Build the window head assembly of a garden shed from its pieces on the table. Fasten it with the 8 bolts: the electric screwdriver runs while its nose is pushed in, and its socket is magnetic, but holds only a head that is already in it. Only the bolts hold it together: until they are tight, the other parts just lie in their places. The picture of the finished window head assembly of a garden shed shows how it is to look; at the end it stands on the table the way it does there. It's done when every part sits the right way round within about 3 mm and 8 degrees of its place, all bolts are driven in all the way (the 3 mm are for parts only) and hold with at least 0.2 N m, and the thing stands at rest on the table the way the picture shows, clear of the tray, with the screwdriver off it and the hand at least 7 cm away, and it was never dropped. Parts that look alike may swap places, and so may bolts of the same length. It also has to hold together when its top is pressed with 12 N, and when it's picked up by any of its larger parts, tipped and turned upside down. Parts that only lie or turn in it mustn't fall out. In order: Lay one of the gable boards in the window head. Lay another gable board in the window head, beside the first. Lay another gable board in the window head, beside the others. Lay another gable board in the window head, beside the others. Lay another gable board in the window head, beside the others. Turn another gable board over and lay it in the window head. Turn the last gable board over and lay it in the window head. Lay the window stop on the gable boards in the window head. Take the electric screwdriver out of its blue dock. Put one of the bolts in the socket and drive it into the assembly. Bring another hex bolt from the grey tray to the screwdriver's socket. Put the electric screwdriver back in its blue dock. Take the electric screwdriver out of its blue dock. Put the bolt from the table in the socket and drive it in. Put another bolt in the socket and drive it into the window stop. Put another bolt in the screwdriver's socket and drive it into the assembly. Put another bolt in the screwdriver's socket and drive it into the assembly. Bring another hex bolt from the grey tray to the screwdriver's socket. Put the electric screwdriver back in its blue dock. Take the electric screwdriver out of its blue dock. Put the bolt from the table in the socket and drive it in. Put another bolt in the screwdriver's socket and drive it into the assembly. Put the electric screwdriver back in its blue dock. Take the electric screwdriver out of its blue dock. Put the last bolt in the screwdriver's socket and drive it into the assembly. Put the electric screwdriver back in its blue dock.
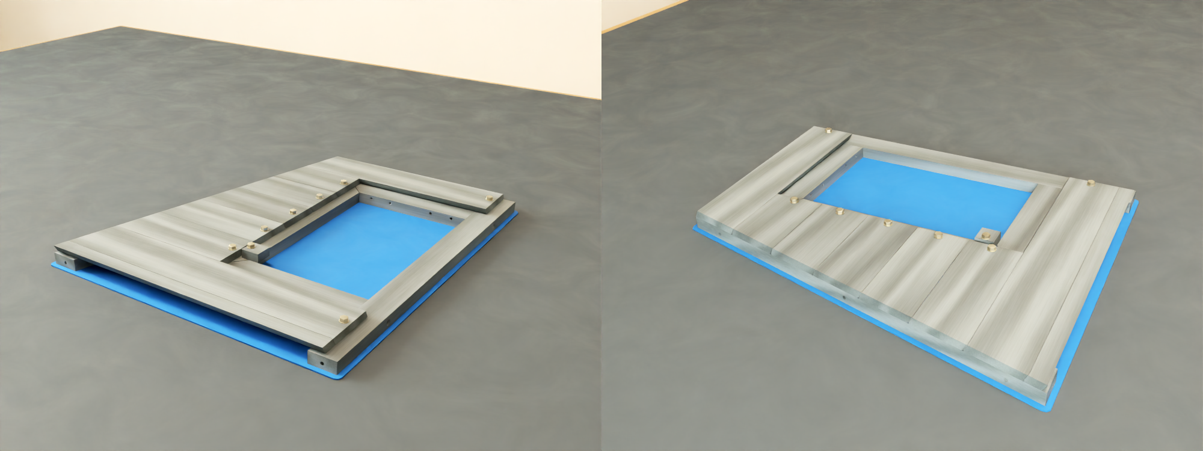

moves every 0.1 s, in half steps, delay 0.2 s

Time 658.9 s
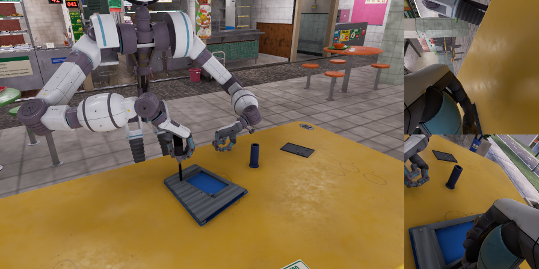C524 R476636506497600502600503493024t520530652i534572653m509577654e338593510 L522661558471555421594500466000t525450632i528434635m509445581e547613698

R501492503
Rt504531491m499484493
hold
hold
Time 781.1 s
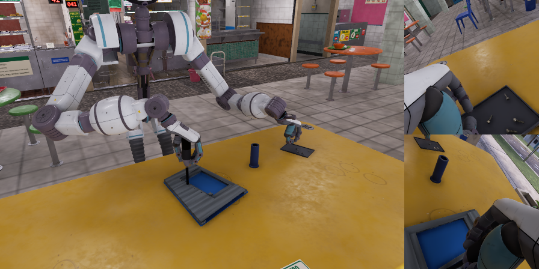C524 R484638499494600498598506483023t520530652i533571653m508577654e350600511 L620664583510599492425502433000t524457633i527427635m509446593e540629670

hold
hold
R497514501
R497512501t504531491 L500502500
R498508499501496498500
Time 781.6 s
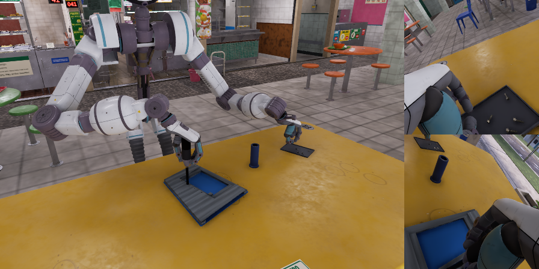C524 R484638499494600498598506483023t520531652i533571653m508577654e350600511 L620664583510599492425502433000t524457633i527427635m509446593e540629669

R498504499501492498500
R500502500500490500500i498487495
R500500500502488501500
R500500500503490499500
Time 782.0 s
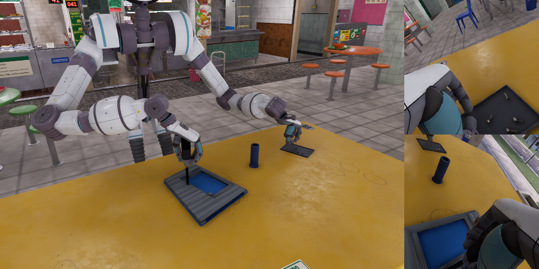C524 R484637500494600498599506487023t520530652i533572653m508577654e350599511 L620665583510599492425502433000t524457633i527427635m509446593e540629670

R498498499501494498500
R500496500500500500500
R500490500500506500500
hold
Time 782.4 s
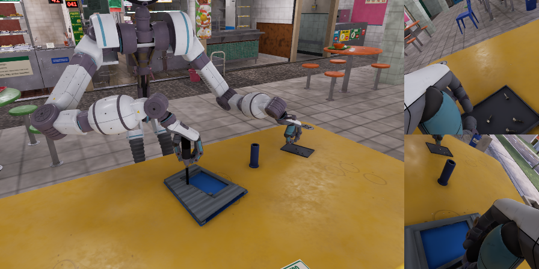C524 R484636499494600498600506492023t521531652i534572654m508577654e350598510 L620665583510599492425502433000t524457633i527427635m509446593e540629670

R500492500501502498500
hold
hold
hold
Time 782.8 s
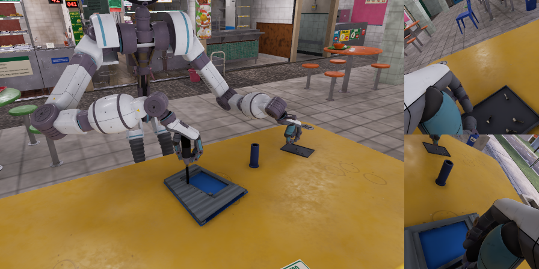C524 R484635499494600499599505490023t521531652i534572654m508577654e349598510 L620664583510599492425502433000t524457633i527427635m509446593e540629670

hold
hold
Rt503531490
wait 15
L501502498500498500500
L506506492500494500500
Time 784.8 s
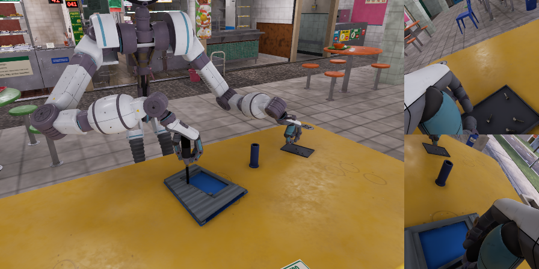C524 R484635499494600499599505490023t520531652i534572654m508577654e349598510 L620665583510599492425502433000t524457633i527427635m509446593e540629670

L510512483500488500500
L515520474500480500500
L517526473500478500500
Rt502530490 L511522481500484500500
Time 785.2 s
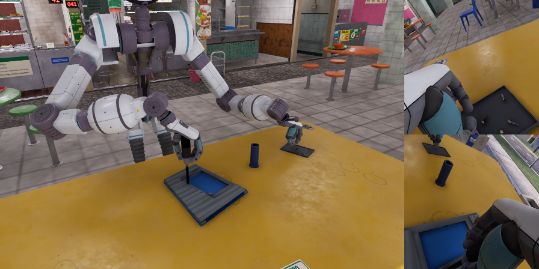C524 R484635500494600499599505490023t520531652i534572654m508577654e349598510 L622667580510599493432502427000t524457633i527427635m509446593e540630662

L505512494501492498500
hold
hold
hold
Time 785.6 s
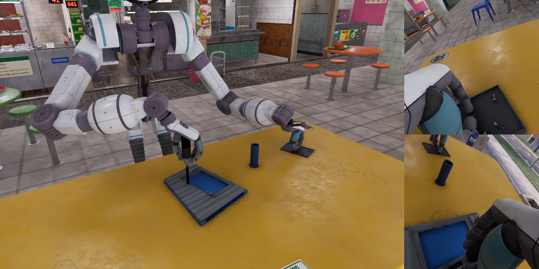C524 R484635499494600499599505490023t520531652i534572654m508577654e349598510 L624670577511599494438502422000t524457633i527427635m509446593e539631656

L500502500
hold
L500502500
L500506500
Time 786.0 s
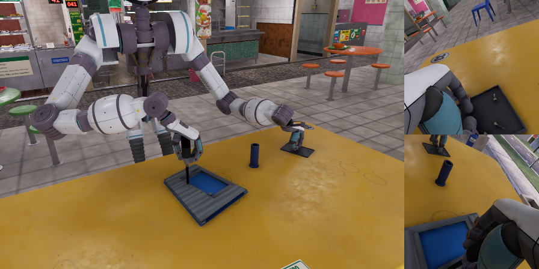C524 R484635499494600499599505490023t520531652i534572654m508577654e349598510 L624671577511599494438502422000t524457633i527427635m509446593e539631656

L500510500
L499510502
L499508502500504500500
L503508504500514500500
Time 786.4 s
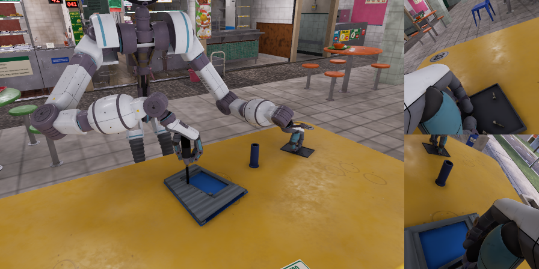C524 R484635499494600499599505490023t520531652i534572654m508577654e349598510 L624672577511599494438502422000t524457633i527427635m509446593e539631656

L504508506500520500500t500500501
L505508509499522502500
L504508511499524502500
R502498501 L506508510500524500500
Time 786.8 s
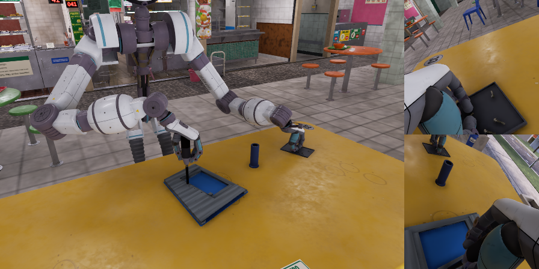C524 R484635499495600499599505490023t520531652i534572654m508577654e349598510 L624673578510599493428502430000t524456632i527427635m509446593e539630661

L505506509500520500500t500501502
Rt503530491 Li499498501
hold
L502504501t499502502
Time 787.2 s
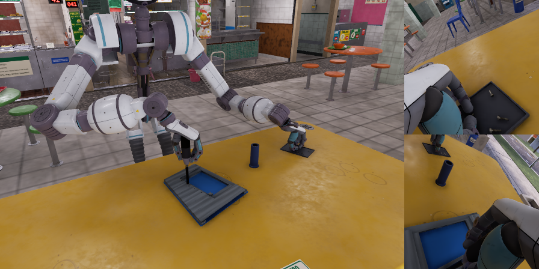C524 R484635500495600499599505490023t520531652i534572654m508577654e349598510 L625672579509599492420502441000t525456633i527427635m509446593e540629668

Lt499498501i500502501
Lt499499499i500502499m500500499
L499506502t500496498i501504498m500500497
Ri497486494 Lt501495498i501506497m500501496
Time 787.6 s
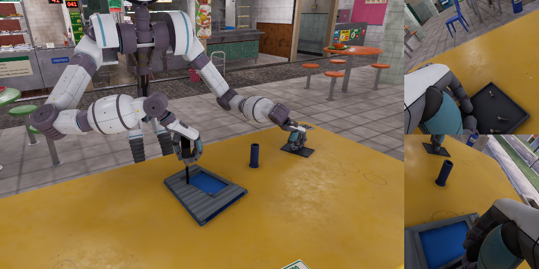C524 R484635500495600499599505490023t520531652i534572654m508577654e349598510 L625672579509599492420502441000t524455633i527428635m509446592e540629668

Lm500500496
Lm500500496
L500500500t500498499i500502500m500500496
Lt500500501i500500501m500500496
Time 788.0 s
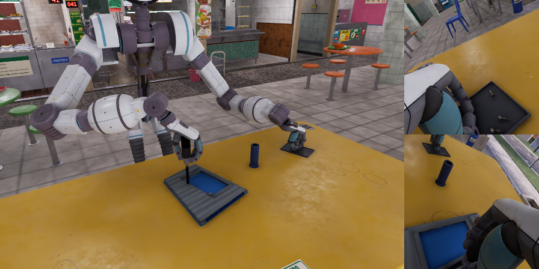C524 R484635500495600499599505490023t520531652i533572653m508577654e349598510 L625673579509599492420502441000t525451631i528433633m509446587e540629668

Lm500500496
Lt500499500i500501500m500499497
Lt500498500i500502500m500499498
L500494500t500497499m500499498
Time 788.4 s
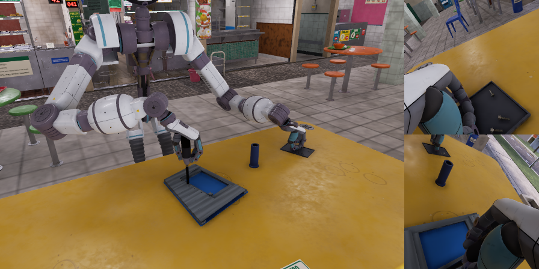C524 R484635500495600499599505490023t520531652i533572653m508577654e349598510 L625673579509599492420502441000t525451632i528433634m509446583e540629668

L500500500t500496499i500503499m500499498
Lm500499498
Li501504498m500499498
hold
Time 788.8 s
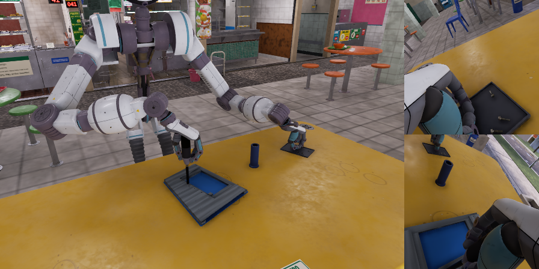C524 R484635500495600499599505490023t520531652i533572653m508577654e349598510 L625673579509599492420502441000t524450632i528434634m509445581e540629668

hold
Lm500500499
Rt502530490
hold
hold
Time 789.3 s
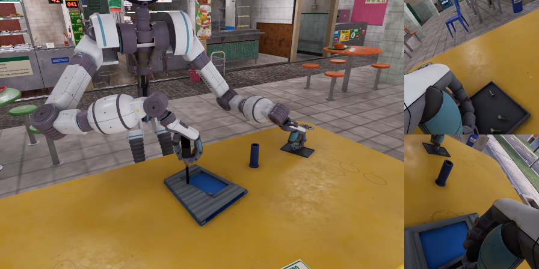C524 R484635500495600499599505490023t520531652i533572653m508577654e349598510 L625673579509599492420502441000t524450632i528434634m509444579e540629668

Rt502530491
hold
Lt501496498
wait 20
Rt503530491
hold
hold
hold
hold
hold
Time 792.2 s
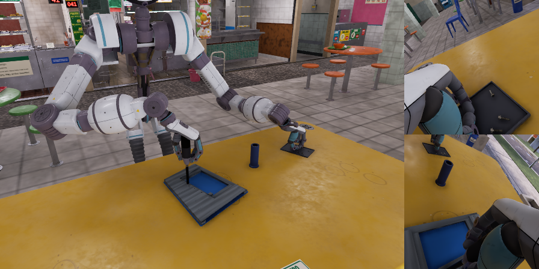C524 R484635500495600499599505490023t520531652i533572653m508577654e349598510 L625673579509599492420502441000t525450632i528434634m509444579e540629668

hold
L502500501i500503499
L502496501t501497499
L500488500i500502499
L500480500
L496474498501508498500m500500501
L490470498503522499500t501498499
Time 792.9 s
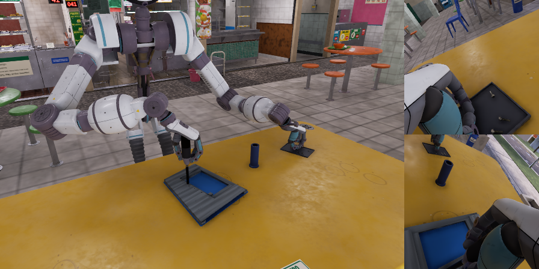C524 R484635500494600499599505490023t520531652i533572653m508577654e349598510 L625671579509599491420502441000t525450633i528434635m509444579e541629668

L487472499504530500500
L488478497505534498500
L488484497504536497500m500501501e518474551
L487484498503536499500
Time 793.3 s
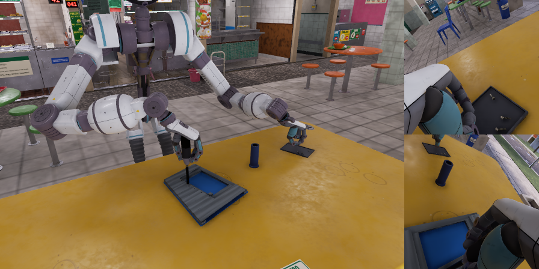C524 R484635500495600499599505490023t520531652i533572653m508577654e349598510 L623665579509599493409505458000t525450633i528434635m509444579e543625675

L486484498503538499500
L486486498503538499500
L486486498502536501500m500500501
L486484498502536501500
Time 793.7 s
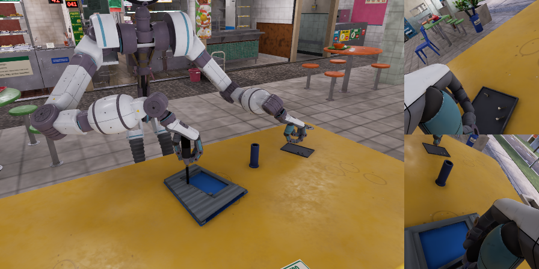C524 R484635499495600499599505490023t520531652i533572653m508577654e349598510 L620662578508599494402507482000t525450633i528434635m509445580e547619686

L484482497503536499500e520460547
L481484498501536498500t500498499
L479484497500538500500
L479484497500538500500
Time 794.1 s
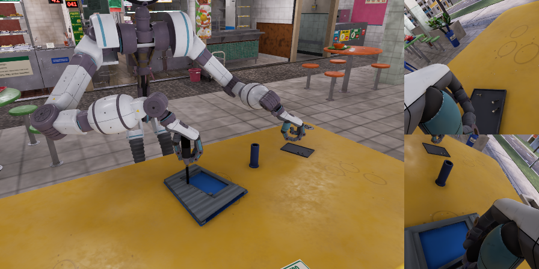C524 R484635499495600499599505490023t520531652i533572653m508577654e349598510 L616658577508600495401508512000t525450633i528434635m509445581e551611695

L479482497500536500500
L478482496500536500500
L476480495500538500500
L476478495500538500500e527440532
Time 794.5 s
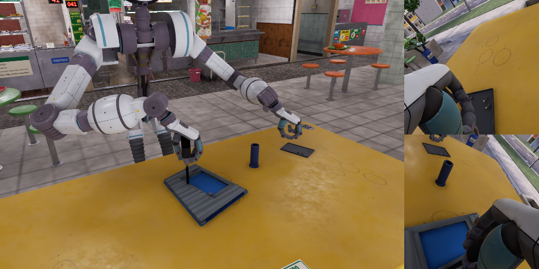C524 R484635500495600499599505490023t520531652i533572653m508577654e349598510 L612655576507600494407508536000t525450633i528434635m509445581e554602703

L476476495499536502500
L475476497499536502500
L475478497497538501500
L474478494498538499500
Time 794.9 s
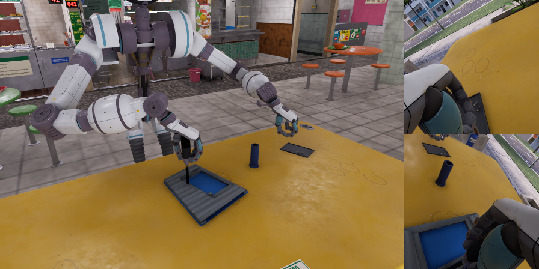C524 R484635500495600499599505490023t520531652i533572653m508577654e349598510 L606650575505600494421508561000t525450633i528434634m509445581e560590709

L472478493498536499500
L471478495497536501500
L471478495497536501500
L469476494497536501500
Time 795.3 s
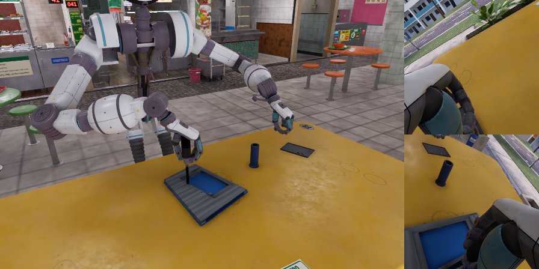C524 R484635500495600499599505490023t520531652i533572653m508577654e349598510 L600646574504600492441509580000t525450633i528434634m509445581e565577713

L468474494496538500500
L468476494496538500500
L468478494496536500500
L467480491496536500500i500502500
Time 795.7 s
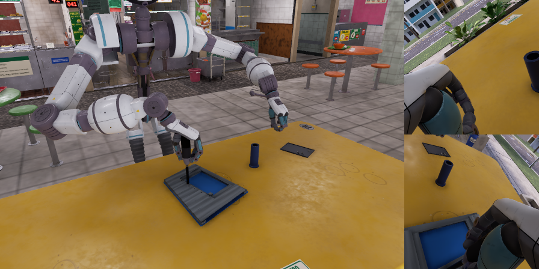C524 R484635500495600499599505490023t520531652i533572653m508577654e349598510 L592641573503599489466512593000t525450633i528434634m509445581e570563714

L467482491494536499500
L468482494494536499500
L467482495494536499500
L465482495492536498500t500497498
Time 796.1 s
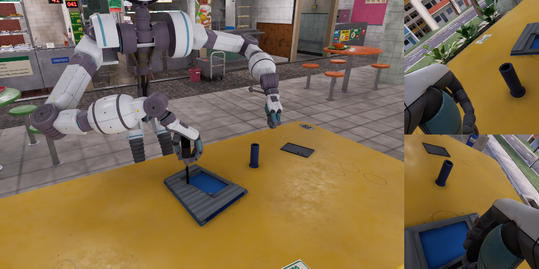C524 R484635499495600499599505490023t520531652i533572653m508577654e349598510 L585637571500599485492515599000t525450633i528434635m509445581e574552713

L463484494490536498500
L465488495492536498500
L465492495492536498500e504506491
L466492493490536498500
